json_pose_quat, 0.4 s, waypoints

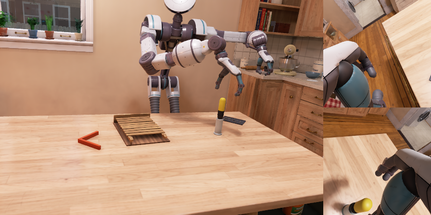R 865 48 263, -6 -9 -99, 83 55 -10, 101, tips 21 -2 153, 34 119 155, 9 119 154. L 598 477 305, 0 0 -100, -99 -12 -1, 18, tips 24 -31 134, 25 -85 136, 8 -55 93. Base. Camera 2050 -702 539, -91 30 -29, 29 96 8
{"right": {"position": [0.865, 0.048, 0.263], "rotation": [0.006, -0.472, -0.880, 0.054], "gripper": 0.101, "thumb": [0.021, -0.002, 0.153], "index": [0.034, 0.119, 0.155], "middle": [0.009, 0.119, 0.154]}, "left": {"position": [0.598, 0.477, 0.305], "rotation": [0.002, -0.749, 0.663, -0.001], "gripper": 0.018, "thumb": [0.024, -0.031, 0.134], "index": [0.025, -0.085, 0.136], "middle": [0.008, -0.055, 0.093]}, "base": [0.000, 0.000, 0.000]}

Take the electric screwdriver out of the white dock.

{"right": {"position": [0.873, 0.047, 0.252], "rotation": [-0.007, -0.460, -0.886, 0.054], "gripper": 0.100}, "left": {"index": [0.026, -0.085, 0.136]}}
